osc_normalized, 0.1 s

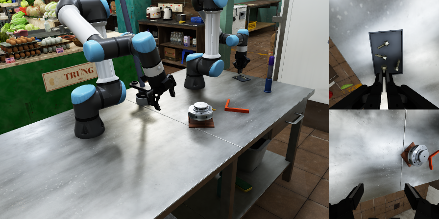R 463 -264 231, -1 34 -94, 1 94 34, 85. L 205 776 52, 0 -1 -100, -43 -90 0, 5. Camera 1184 -959 673, -65 62 -43, 70 71 -4

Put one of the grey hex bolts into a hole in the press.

[0.000, 0.000, 0.000, 0.000, 0.000, 0.000, -0.99, -0.007, -0.002, 0.000, -0.004, 0.000, 0.233, 0.88]
